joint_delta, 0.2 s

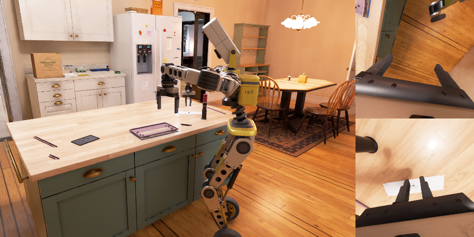R joints 89 87 -109 84 -88 71 -110, 354 -552 96, 0 1 -100, 96 28 0, 26. L joints 124 69 -112 117 -75 93 -74, 370 300 282, 0 0 -100, -86 50 0, 110. Torso joints 414. Base. Camera 125 1529 620, 15 -94 -30, -99 -16 2

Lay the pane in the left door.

R488481512388535506426501 B500500500
